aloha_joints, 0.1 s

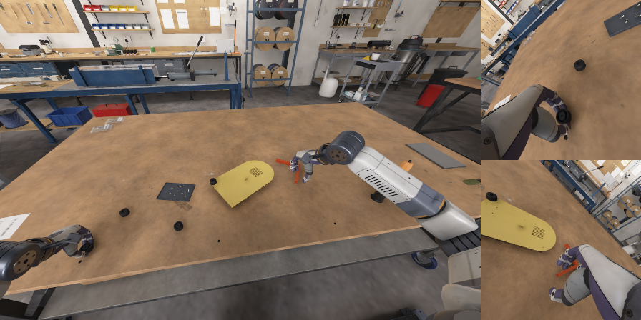R joints 39 61 -31 115 56 -76 28, 542 -307 143, 0 0 -100, 98 18 0, 48, tips 15 16 125, 24 78 125, 6 78 126, -10 40 66, -21 39 59. L joints -22 52 20 117 39 -65 27, 431 472 15, 0 -1 -100, -96 -26 0, 25, tips 15 -26 124, 24 -66 125, 6 -66 125, -10 -41 57, -21 -41 51. Torso joints 627. Base. Head -8 40. Camera 134 -12 588, 76 -11 -64, -14 -99 0
[-0.390, 0.909, 0.342, 2.037, 0.685, -1.141, 0.478, 0.26, 0.015, -0.026, 0.124, 0.024, -0.066, 0.125, 0.006, -0.066, 0.125, -0.010, -0.041, 0.057, -0.021, -0.041, 0.051, 0.674, 1.061, -0.547, 2.000, 0.981, -1.326, 0.487, 0.50, 0.015, 0.016, 0.125, 0.024, 0.078, 0.125, 0.006, 0.078, 0.126, -0.010, 0.040, 0.066, -0.021, 0.039, 0.059, 0.627, 0.000, 0.000, 0.000, -0.144, 0.697]

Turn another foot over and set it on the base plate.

[-0.390, 0.912, 0.346, 2.040, 0.688, -1.145, 0.479, 0.11, 0.016, -0.040, 0.121, 0.023, -0.058, 0.123, 0.006, -0.059, 0.123, -0.011, -0.042, 0.056, -0.021, -0.041, 0.052, 0.665, 1.061, -0.537, 1.999, 0.996, -1.310, 0.492, 0.50, 0.015, 0.015, 0.125, 0.023, 0.078, 0.125, 0.006, 0.078, 0.126, -0.010, 0.040, 0.065, -0.021, 0.038, 0.059, 0.627, 0.000, 0.000, 0.000, -0.144, 0.699]
